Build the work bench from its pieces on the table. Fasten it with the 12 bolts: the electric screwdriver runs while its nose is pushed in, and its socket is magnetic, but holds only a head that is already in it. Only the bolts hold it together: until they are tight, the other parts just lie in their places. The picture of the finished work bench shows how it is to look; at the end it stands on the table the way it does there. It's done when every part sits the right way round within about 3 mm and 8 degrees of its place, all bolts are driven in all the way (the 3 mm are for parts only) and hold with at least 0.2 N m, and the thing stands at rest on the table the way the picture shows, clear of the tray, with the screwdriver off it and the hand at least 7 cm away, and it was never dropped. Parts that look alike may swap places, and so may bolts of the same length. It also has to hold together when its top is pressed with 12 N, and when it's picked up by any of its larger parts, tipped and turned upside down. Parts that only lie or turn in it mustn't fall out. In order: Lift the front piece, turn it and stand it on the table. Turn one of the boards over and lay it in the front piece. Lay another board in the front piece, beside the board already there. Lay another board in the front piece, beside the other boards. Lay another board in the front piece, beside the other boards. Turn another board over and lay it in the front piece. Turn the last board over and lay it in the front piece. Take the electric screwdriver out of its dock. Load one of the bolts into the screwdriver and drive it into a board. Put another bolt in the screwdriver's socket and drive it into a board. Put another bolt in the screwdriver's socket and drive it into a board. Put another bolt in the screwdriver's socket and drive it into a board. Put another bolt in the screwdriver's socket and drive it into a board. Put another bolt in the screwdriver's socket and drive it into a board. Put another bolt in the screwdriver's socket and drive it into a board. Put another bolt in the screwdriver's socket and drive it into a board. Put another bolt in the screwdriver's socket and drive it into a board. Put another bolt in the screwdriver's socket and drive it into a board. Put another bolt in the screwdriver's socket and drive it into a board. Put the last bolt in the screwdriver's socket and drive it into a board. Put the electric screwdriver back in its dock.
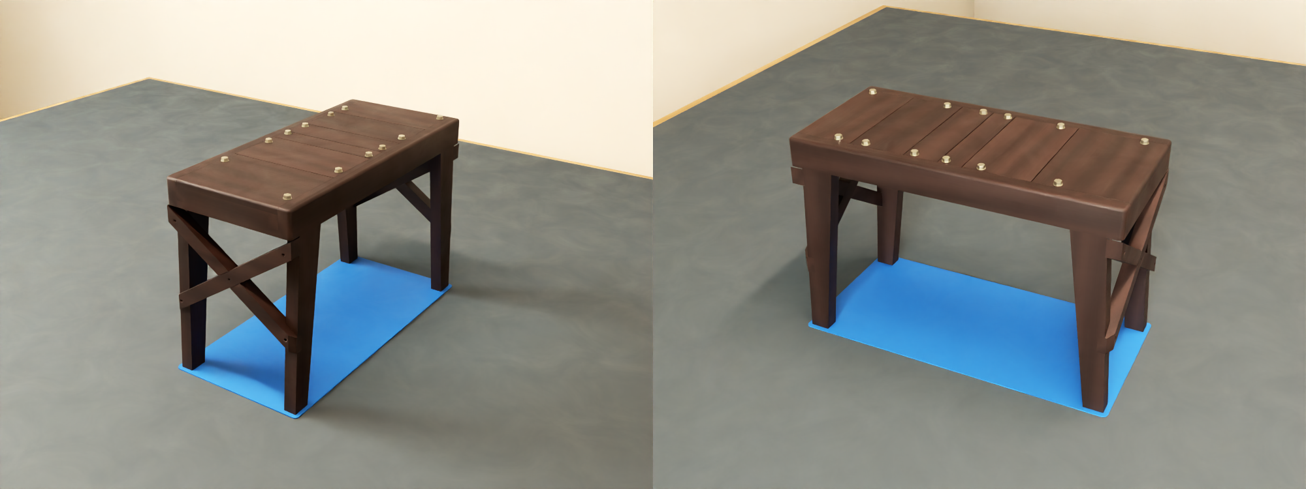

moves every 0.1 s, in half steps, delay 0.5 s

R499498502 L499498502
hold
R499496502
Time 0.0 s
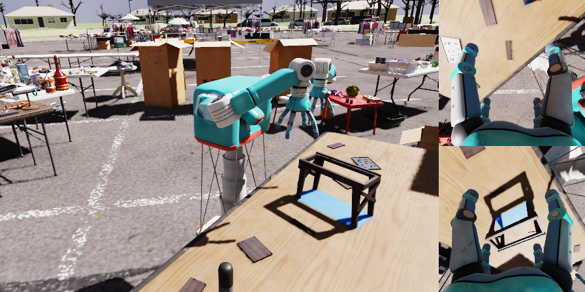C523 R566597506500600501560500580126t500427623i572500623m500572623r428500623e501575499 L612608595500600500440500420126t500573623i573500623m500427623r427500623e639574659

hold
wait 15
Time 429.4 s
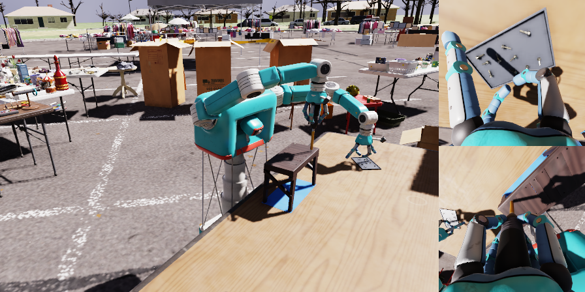C523 R597604555499600499419500559028t500480622i520500623m500521622r480500622e527561539 L684676617500600500539500408010t500512611i592500612m500488611r404500609e654602680

Rt501523487i467496478m508469480r526496485 L502496497500436500500
R497508500t501523487i467496478m508469480r526496485 L504496498500436500500
Rt501523487i467496478m508469480r526496485 L505496496500436500500e500494490
R500510500t501523487i467496478m508469480r526496485 L505496496500436500500
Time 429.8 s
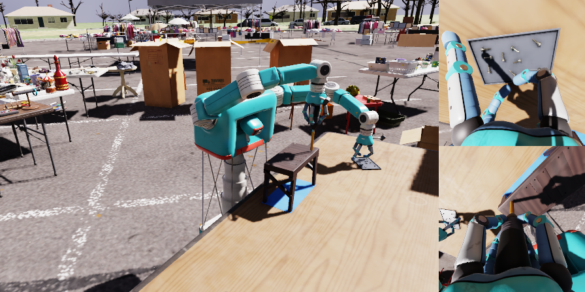C523 R597605555500600499419500559028t500480622i520500623m500521622r480500622e527561539 L685676617500600500572500430010t500512611i592500612m500488611r404500609e654602680

Rt501523487i467496479m508469480r526496485 L505494496500438500500
R499510502t501523487i467496479m508469480r526496485 L505496496500438500500
R499512502t501523487i467496479m508469480r526496485 L505496496500436500500
Rt501523487i467496479m508469480r526496485 L505496496500436500500
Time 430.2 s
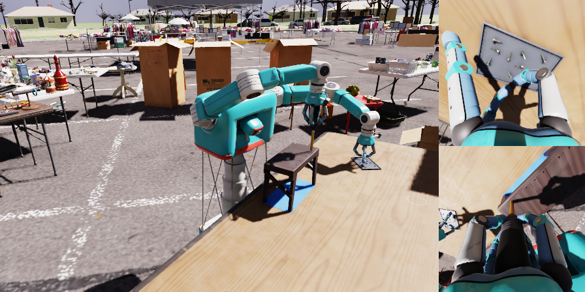C523 R597606555500600499419501558028t500480622i520500623m500521622r480500622e527562538 L686677616500600500596500471010t500512611i592500612m500488611r404500609e654602678

Rt501523487i468496479m508469480r526496485 L505496496500436500500
Rt501523487i467496479m508469480r526496485 L504498498500436500500
Rt501523487i467496479m508469480r526496485 L504498498500438500500
Rt501523487i467496479m508469480r526496485 L507496498500442500500
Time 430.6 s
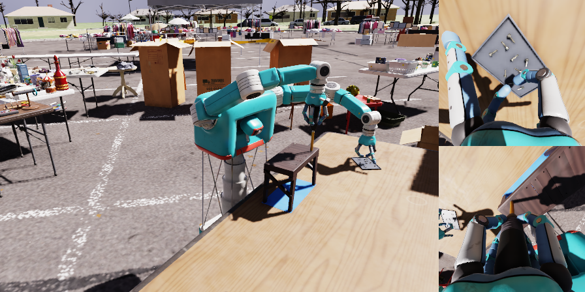C523 R597606555500600499419501558028t500480622i520500623m500521622r480500622e527562538 L688676615500600500598500518010t500512611i592500612m500488611r404500609e654602677

Rt501523487i467496479m508469480r526496485 L505496496500450500500
Rt501523487i467496479m508469480r526496485 L501496498500460500500
Rt501523487i467496479m508469480r526496485 L501496498500474500500
Rt501523487i467496479m508469480r526496485 L503496500500484500500
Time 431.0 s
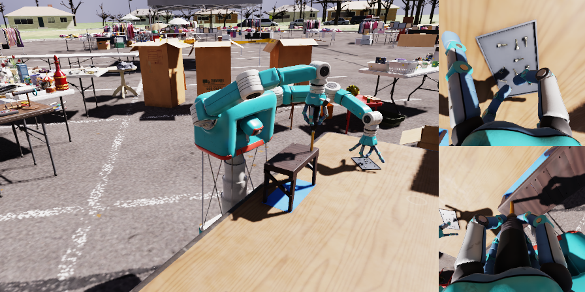C523 R597606555500600499419501559028t500480622i520500623m500521622r480500622e527562538 L689676615500600500579500562010t500512611i592500612m500488611r404500609e654602675

Rt501523487i467496479m508469480r526496485
Rt501523487i467496479m508469480r526496485 L499496502500498500500
Rt501523487i467496479m508469480r526496485
Rt501523487i467496479m508469480r526496485
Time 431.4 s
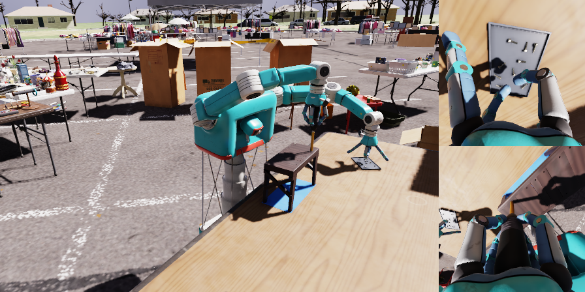C523 R597606555500600499419501559028t500480622i520500623m500521622r480500622e527562538 L690676614500600500557500582010t500512611i592500612m500488611r404500609e654602674

Rt501523487i467496479m508469480r526496485
Rt501523487i467496479m508469480r526496485
Rt501523487i467496479m508469480r526496485
Rt501523487i467496479m508469480r526496485 L500498500
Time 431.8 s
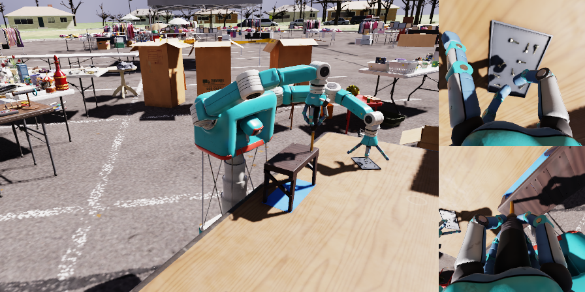C523 R597606555500600499419501558028t500480622i520500623m500521622r480500622e527562538 L690676614500600500554500584010t500512611i592500612m500488611r404500609e654602674

Rt501523487i467496479m508469480r526496485
Rt501523487i467496479m508469480r526496485
Rt501523487i467496479m508469480r526496485
Rt501523487i467496479m508469480r526496485
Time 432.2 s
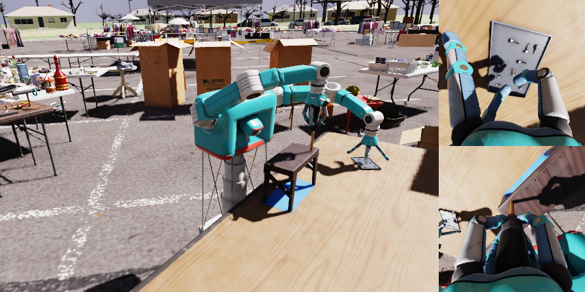C523 R597606555500600499419501558028t500480622i520500623m500521622r480500622e527562538 L690676614500600500554500584010t500512611i592500612m500488611r404500609e654602674

Rt501523487i467496479m508469480r526496485
Rt501523487i467496479m508469480r526496485
Rt501523487i467496479m508469480r526496485
Rt501523487i467496479m508469480r526496485
